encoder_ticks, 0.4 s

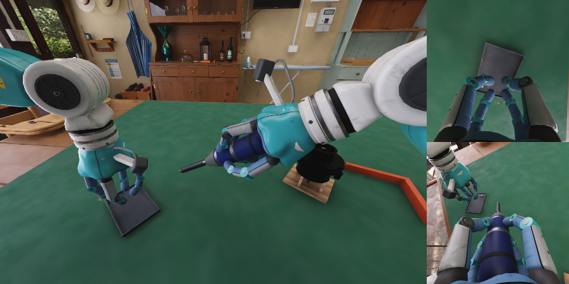R joints 17 17 -30 127 -142 77 -42, 384 -30 148, 37 69 -62, 23 -72 -66, 27, tips 0 -20 122, 21 0 122, 0 20 123, -21 0 122. L joints 63 50 -80 112 -110 77 -84, 382 190 46, 0 0 -100, -95 -33 0, 20, tips 0 17 123, 17 0 123, 0 -17 123, -17 0 123. Torso joints 449. Base. Head 0 32. Camera 167 0 304, 85 0 -53, 0 -100 0
2244,2245,1712,3497,435,2927,1574,27,0,-20,122,21,0,122,0,20,123,-21,0,122,2760,2617,1141,3327,793,2920,1088,20,0,17,123,17,0,123,0,-17,123,-17,0,123,449,0,0,2048,2050,2408

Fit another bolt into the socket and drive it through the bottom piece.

2486,2265,1788,3367,559,3186,1750,13,1,6,106,-20,6,87,1,-24,83,19,6,89,2745,2607,1172,3295,796,2937,1284,20,0,17,123,17,0,123,0,-17,124,-17,0,123,449,0,0,2048,2050,2408
